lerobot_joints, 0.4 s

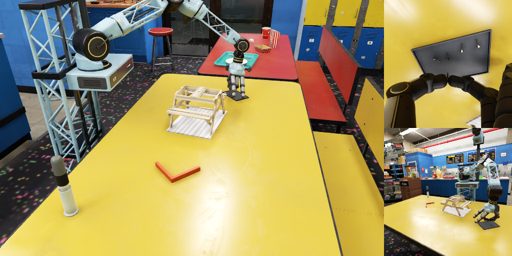R joints -49 66 -34 73 36 62 79, 726 390 32, -15 -9 -98, 35 -94 3, 0, tips 0 -13 158, 30 117 164, 0 10 160, -30 118 162. Torso joints 509. Base. Camera 729 -1325 729, -13 86 -49, 99 14 -1
{"j1.pos": -49.4, "j2.pos": 66.4, "j3.pos": -34.5, "j4.pos": 72.8, "j5.pos": 35.8, "j6.pos": 61.9, "j7.pos": 78.8, "grip.pos": 0, "thumb_x.pos": 0.0, "thumb_y.pos": -13.1, "thumb_z.pos": 157.9, "index_x.pos": 30.3, "index_y.pos": 116.9, "index_z.pos": 163.7, "middle_x.pos": 0.0, "middle_y.pos": 9.9, "middle_z.pos": 160.0, "ring_x.pos": -30.3, "ring_y.pos": 118.1, "ring_z.pos": 162.0, "t1.pos": 509.3, "forward.pos": 0.0, "left.pos": 0.0, "turn_left.pos": 0.0}

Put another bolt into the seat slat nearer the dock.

{"j1.pos": -48.6, "j2.pos": 61.8, "j3.pos": -35.2, "j4.pos": 75.8, "j5.pos": 35.0, "j6.pos": 67.0, "j7.pos": 80.6, "grip.pos": 0, "thumb_x.pos": 0.0, "thumb_y.pos": -11.6, "thumb_z.pos": 156.9, "index_x.pos": 30.3, "index_y.pos": 117.3, "index_z.pos": 163.2, "middle_x.pos": 0.0, "middle_y.pos": 6.9, "middle_z.pos": 159.1, "ring_x.pos": -30.3, "ring_y.pos": 111.1, "ring_z.pos": 167.6, "t1.pos": 509.4, "forward.pos": 0.0, "left.pos": 0.1, "turn_left.pos": 0.0}
